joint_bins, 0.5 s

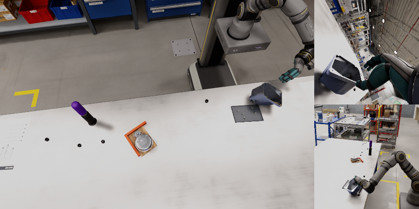R joints 8 36 43 105 -102 95 109, 529 23 139, 18 -68 -71, 67 -44 60, 42, tips 12 12 104, 18 66 105, 3 67 105. Torso joints 429. Base. Camera 960 -630 870, -46 2 -89, 12 99 -4

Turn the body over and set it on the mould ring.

122 147 117 119 118 126 137 132 128 128 128 128 128 128 128 128 128 128 128 128 128
